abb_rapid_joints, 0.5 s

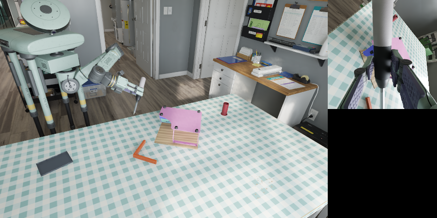R joints -61 120 77 122 -67 -107 23, 727 106 256, 54 66 -52, 76 -11 64, 30. Torso joints 557. Base. Camera 1407 -671 777, -46 72 -52, 83 56 3
MoveAbsJ [-60.9,119.6,76.5,122.3,-67.4,-107.4,23.3], vmax, fine, tool0;
g_MoveTo 29.8;
Set_torso [557.0];
Set_base [0.0,0.0,0.0];

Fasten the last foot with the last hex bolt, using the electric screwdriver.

MoveAbsJ [-60.6,114.6,83.0,117.3,-37.7,-102.0,60.2], vmax, fine, tool0;
g_MoveTo 0.0;
Set_torso [557.9];
Set_base [0.2,0.2,0.0];
